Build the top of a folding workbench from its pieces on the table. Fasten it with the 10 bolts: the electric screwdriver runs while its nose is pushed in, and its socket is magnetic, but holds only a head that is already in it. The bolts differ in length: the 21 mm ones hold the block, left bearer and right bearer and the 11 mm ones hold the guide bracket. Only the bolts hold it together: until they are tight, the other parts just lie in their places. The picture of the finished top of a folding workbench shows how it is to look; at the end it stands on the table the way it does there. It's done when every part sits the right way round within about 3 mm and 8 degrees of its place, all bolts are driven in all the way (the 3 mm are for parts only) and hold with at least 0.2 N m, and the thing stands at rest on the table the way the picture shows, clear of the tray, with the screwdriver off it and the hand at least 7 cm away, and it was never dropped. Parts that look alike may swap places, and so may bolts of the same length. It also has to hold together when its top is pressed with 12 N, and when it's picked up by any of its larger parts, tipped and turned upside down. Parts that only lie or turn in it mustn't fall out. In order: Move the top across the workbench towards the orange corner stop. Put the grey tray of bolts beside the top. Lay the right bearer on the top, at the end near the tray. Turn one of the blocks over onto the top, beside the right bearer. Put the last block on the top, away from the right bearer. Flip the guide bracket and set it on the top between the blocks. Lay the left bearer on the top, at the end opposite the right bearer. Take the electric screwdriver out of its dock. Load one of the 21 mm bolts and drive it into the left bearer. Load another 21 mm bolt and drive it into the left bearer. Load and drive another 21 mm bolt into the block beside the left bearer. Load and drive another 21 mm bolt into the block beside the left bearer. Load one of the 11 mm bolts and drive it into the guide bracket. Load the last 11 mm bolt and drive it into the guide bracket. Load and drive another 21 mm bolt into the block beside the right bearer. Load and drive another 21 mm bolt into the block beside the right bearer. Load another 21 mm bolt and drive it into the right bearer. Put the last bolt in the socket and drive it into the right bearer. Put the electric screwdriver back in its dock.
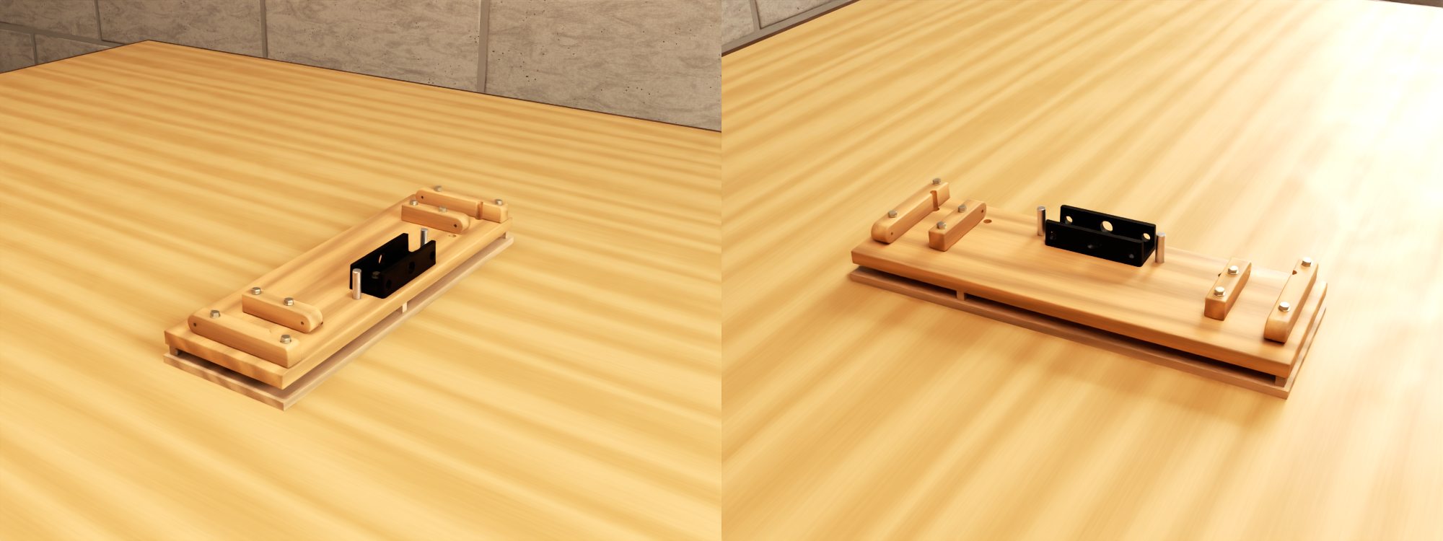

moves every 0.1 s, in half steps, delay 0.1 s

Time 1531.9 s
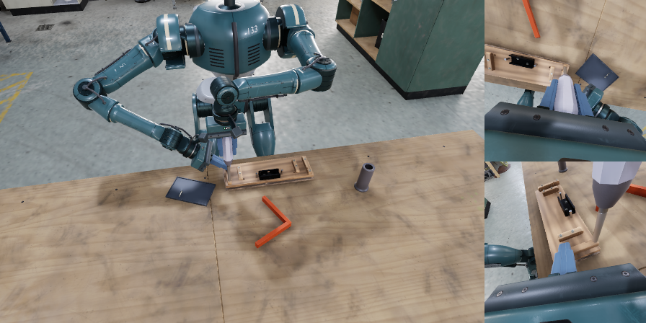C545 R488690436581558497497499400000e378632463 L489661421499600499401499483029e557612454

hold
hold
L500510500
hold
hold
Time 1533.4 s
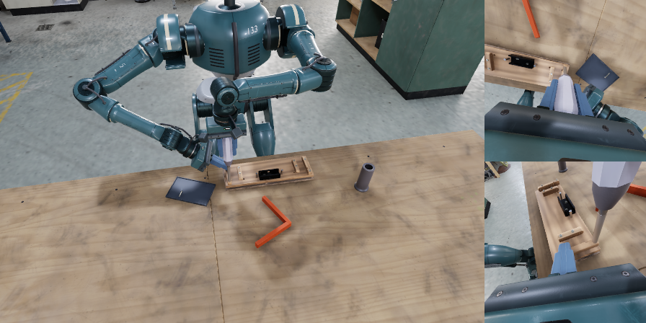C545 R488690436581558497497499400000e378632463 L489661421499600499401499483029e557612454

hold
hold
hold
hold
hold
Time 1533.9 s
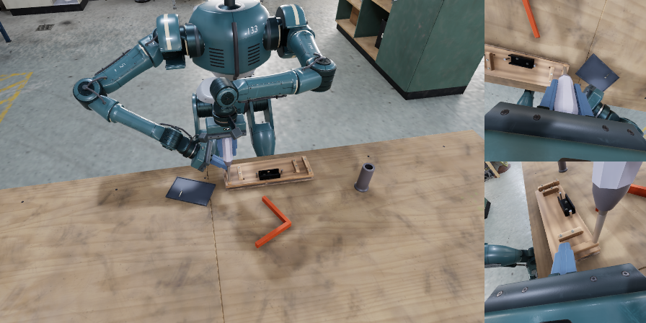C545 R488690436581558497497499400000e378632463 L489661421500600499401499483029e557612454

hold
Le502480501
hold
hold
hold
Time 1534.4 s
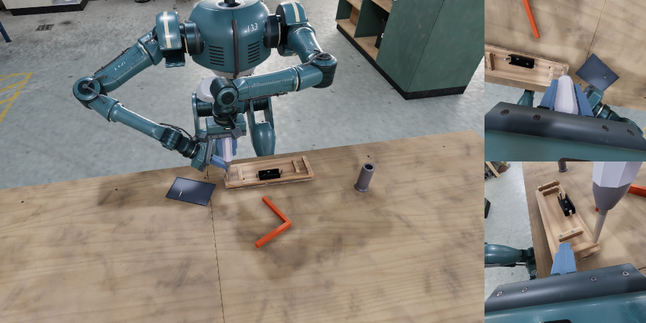C545 R488690436581558497497498400000e378631463 L489661421499600499401499483029e557609454

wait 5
L502506501
L502502501
L500496500
L500490500
L502482501
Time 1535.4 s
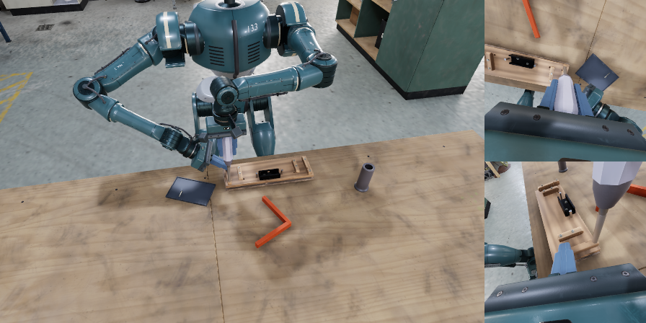C545 R488690436581558497497499400000e378631463 L489660421499600499401499483029e557609454

L502470501
L502472501
L500480500
R498500499 L511488500498500504500
R496492498500498504500 L522492499498500510500
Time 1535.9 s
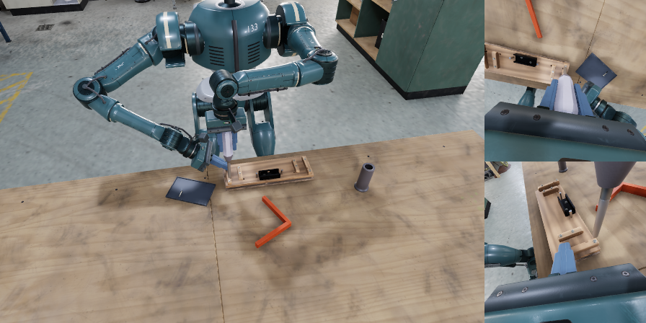C545 R488690436581558497497499400000e378631463 L489655421500600499401500483029e559606454

R492480494495494507500 L543494496497500518500
R485470489489490511514 L561492495495500526500
R471468481481482520506 L580490497495500533500
R459470474473474528503 L590486497495500537500
R450476470468466534500 L595484496494500539500
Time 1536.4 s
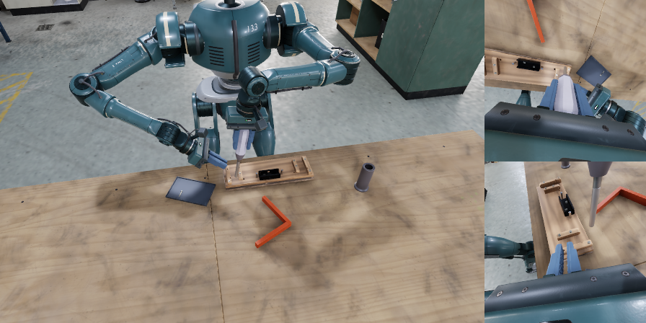C545 R483684433574567498508489401005e376625462 L504653420478597495404477484029e584612462

R444480468467460538500 L593482496494500539500
R439486464466456540500 L587482495495500537500
R438494463470452541504 L581484493494500534500
R437506465474450541500 L563490494495500528500
R439518465477448540503e518480477 L545496495496498520500
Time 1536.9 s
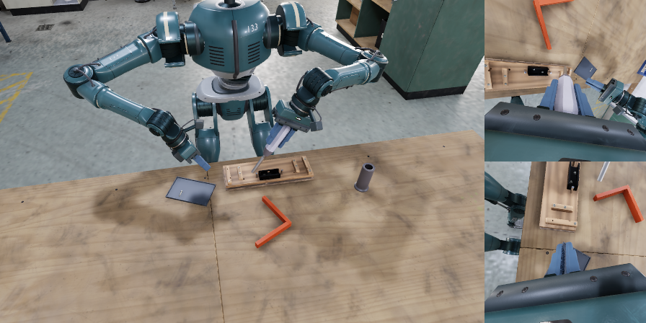C545 R468681424547588499551472419005e378618459 L527649419447584490417446486029e606620481

R439528465481448540500 L521502496498500510500
R438532463485446541500 L505504498500500504500
R441536464490448539500 L496504498
R447534467492452536500
R458532476495462528500 L499502502
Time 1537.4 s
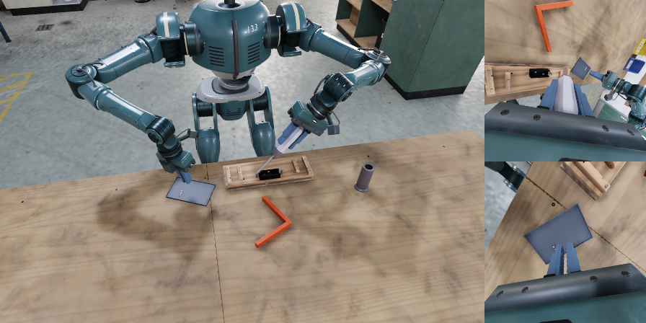C545 R452688415513599500589488457007e384616453 L531650418441580489421440486029e608622483

R468530482496472520500 L499500502
R482524492499484513500
R493516497
R498508499499498502500 L500498500499500502500
hold
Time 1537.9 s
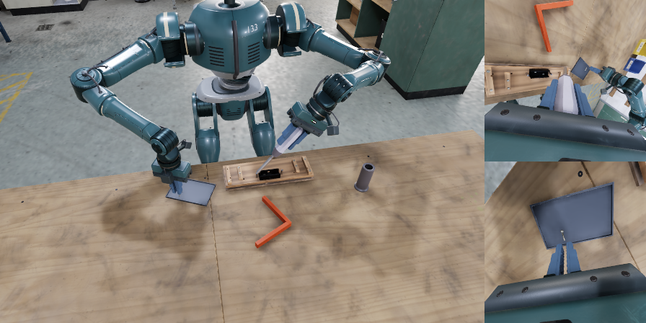C545 R446694411500600500596500473007e386617451 L531650418441580489421440486029e608622483

hold
R500500500
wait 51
R501504503
R502508505
R502516510
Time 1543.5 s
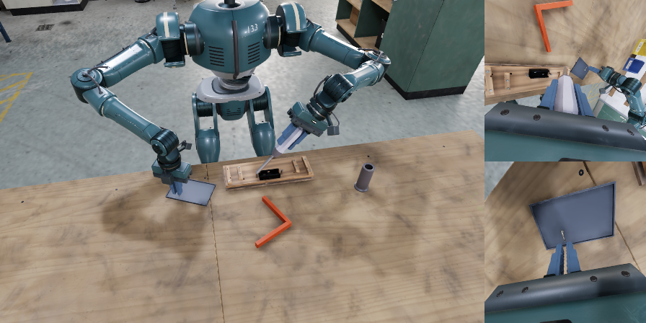C545 R446695412500600499596500474007e386617451 L531650418441580489422440486029e608622484

R503522512
R503526512
R503522508
R501516503
R500512500
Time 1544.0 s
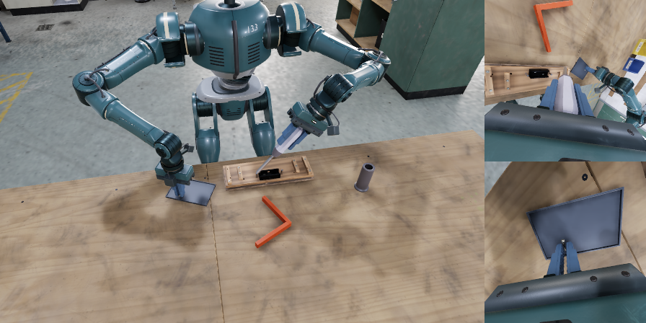C545 R447701414500600499597500474007e387620451 L531650418441580489422440486029e608622484

hold
hold
R500504500500500500493
hold
hold
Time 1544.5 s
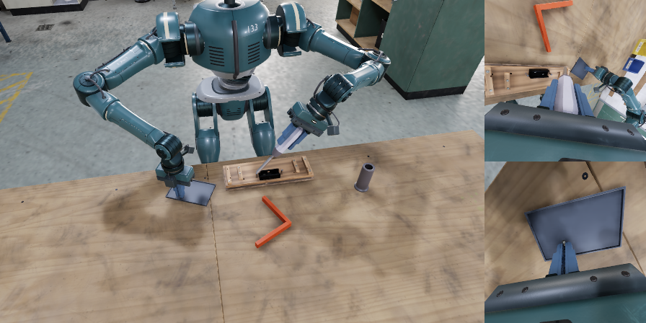C545 R447701414500600499597500474002e387620451 L531650418441580489422440486029e608622484

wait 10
R499502502
R499496502
R502488501501502498500
R509474499502506494500
R522464500502512490500
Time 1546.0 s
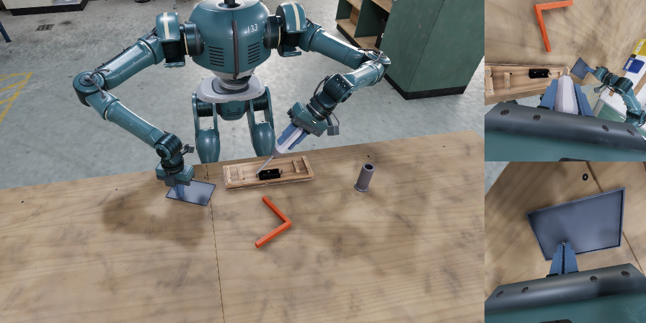C545 R448700414501600499596499473002e387619451 L531650418441580489422440486029e608622484

R538456503504524484500
R556452502509534478500e504488495
R575452501512542471500
R589456500515548465500
R591464501519550465500
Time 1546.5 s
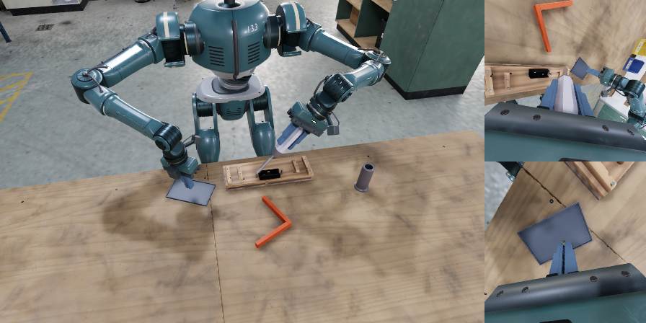C545 R462688415521598504583484447002e388618450 L531650418441580489422440486029e608622484

R591470499523548466500
R593480500527548466500
R595492501529546467500
R598502500532546466500e532532485
R595510501533542468500
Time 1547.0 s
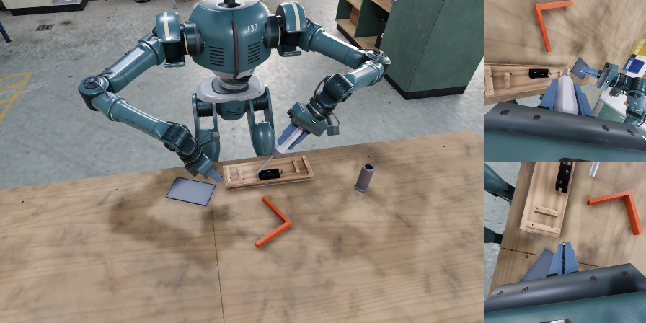C545 R486683415552585509546482413002e395624446 L531650418441580489422440486029e608622484

R584512501531536472500
R568510498527530477500
R548508499520520483500
R530506500511512489500
R513504501504506495500
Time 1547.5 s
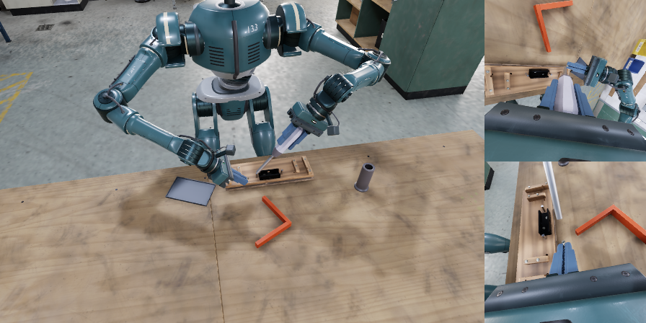C545 R505685414571569512518498402002e402632445 L531650418441580489422440486029e608622484

hold
hold
hold
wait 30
L497504501
L491512501
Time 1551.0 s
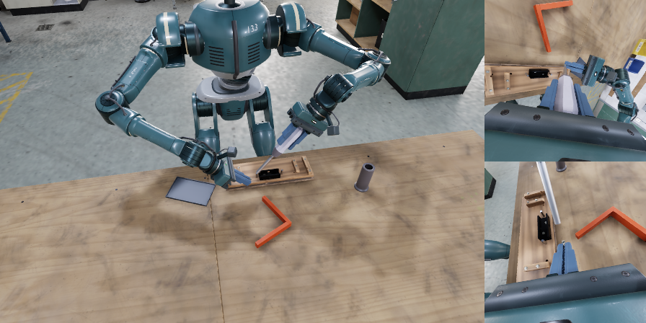C545 R506685414572568511517499401002e402633445 L531650418441580489422440486029e608622484

L486520498
L482524497
L484522496
L490514498
L494506500
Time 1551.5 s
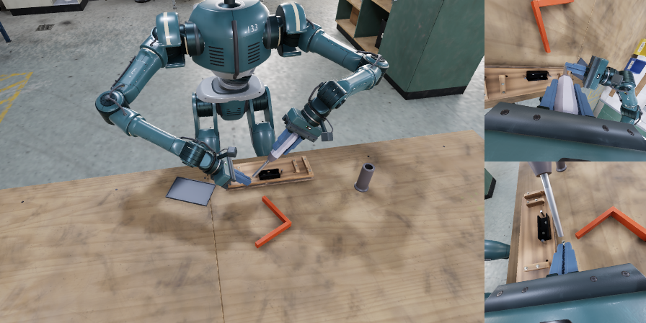C545 R506685414572568511517499401002e402633445 L527655418441580489421440486029e606625482

L496504500
L496504500
hold
hold
L500500500
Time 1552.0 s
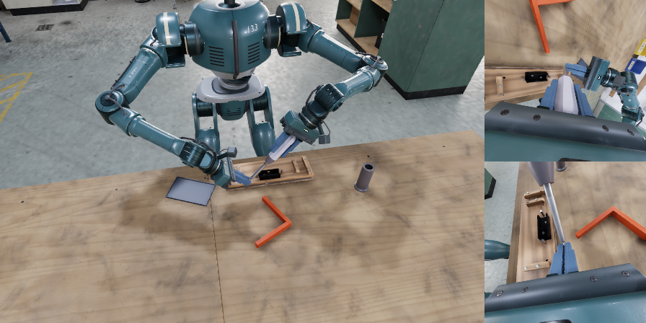C545 R506685414572568511517499401002e402633445 L526657418440580489422439486029e606625482

hold
hold
hold
hold
hold
hold
R500498500
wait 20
L497502501
L496502500
L492506499
L490510498
L490512498
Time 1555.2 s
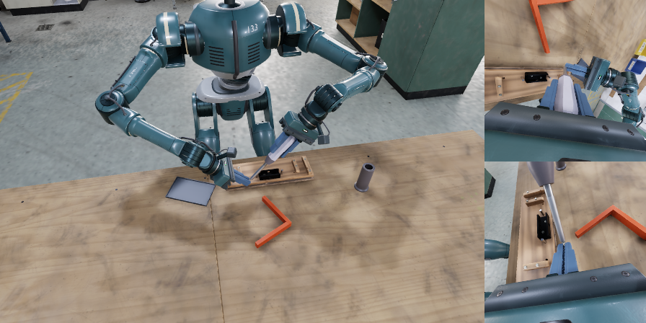C545 R505686414572569511516499401002e402633445 L525657417441580489421440486029e605626481

L490510498
hold
R506492500 L491506501
L495504502
L496498500
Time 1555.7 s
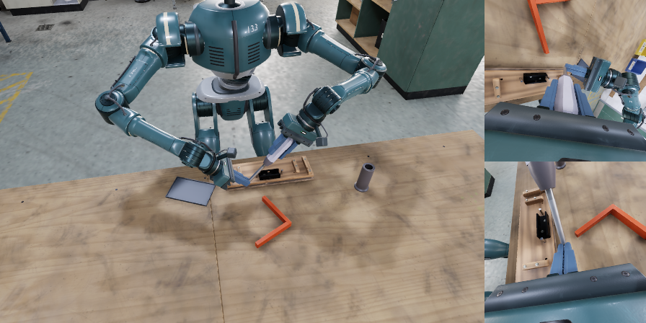C545 R505686414571569511516499401001e402633445 L525658417441580489421440486029e605626481

L497496501
L501496503
hold
L499498502
hold
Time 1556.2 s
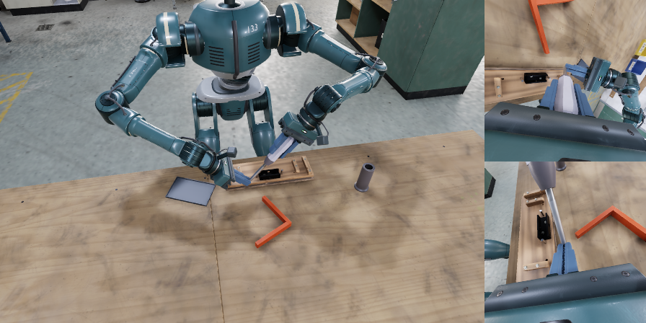C545 R505685414572568511517499401002e402633445 L525657417441580489421440486029e605626481

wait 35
R502500501500500500514
R502500501500500500511
hold
hold
hold
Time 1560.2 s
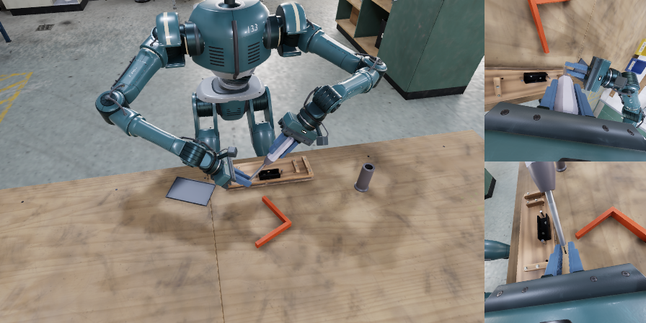C545 R506685414572568511517499401013e402633445 L525658417441580489422440486029e605626481

R496498500 L502494501
R492492499 L506492502
R486486498 L508488501
R481484499 L510484502
R482486497 L510484502
